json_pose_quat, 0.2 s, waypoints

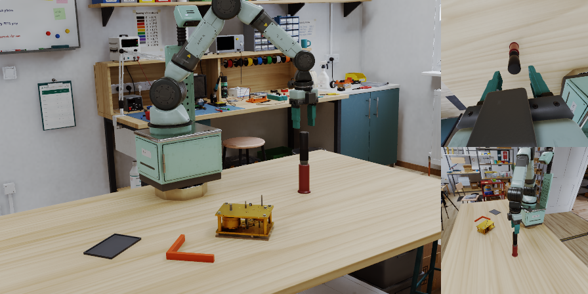R 281 357 255, 0 0 -100, 0 -100 0, 59. Camera 1736 -913 624, -82 52 -23, 54 84 -4
{"arm": {"position": [0.281, 0.357, 0.255], "rotation": [0.002, -1.000, 0.001, -0.001], "gripper": 0.059}}

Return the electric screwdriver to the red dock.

{"arm": {"position": [0.281, 0.357, 0.262], "rotation": [0.001, -1.000, 0.001, 0.000]}}
